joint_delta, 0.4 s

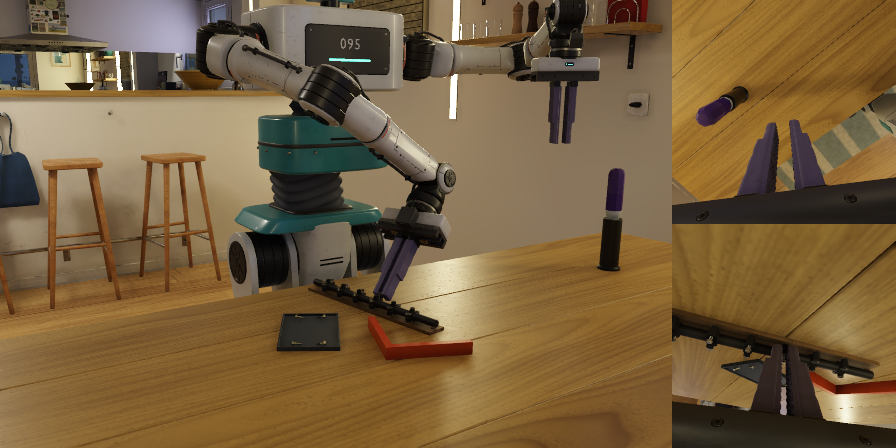R joints 75 -12 -124 79 -109 102 -12, 384 -76 31, 25 -65 -72, 93 37 -1, 6. L joints 77 82 -61 116 -84 106 5, 359 400 286, 0 0 -100, -50 -87 0, 15. Torso joints 399. Base. Camera 1261 -707 379, -84 51 -20, 52 86 0

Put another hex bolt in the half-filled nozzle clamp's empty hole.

R495493496489499503498515 B500500500
